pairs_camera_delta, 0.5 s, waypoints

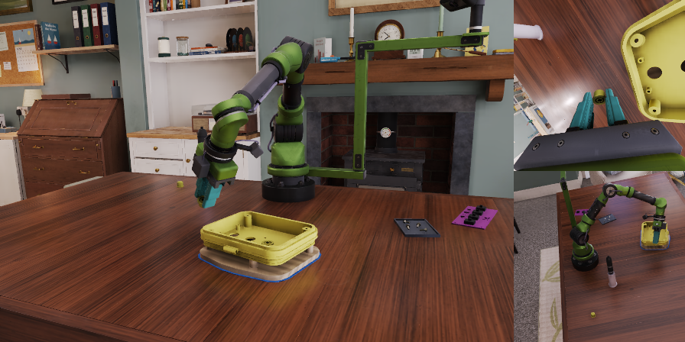R -116 58 917, -29 76 59, 55 63 -54, 25. Camera 343, -2 -98 -20

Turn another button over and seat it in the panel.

position x=+43 y=+8 z=-26 rotation rx=-21.5 ry=+22.1 rz=+13.1 grip=-5
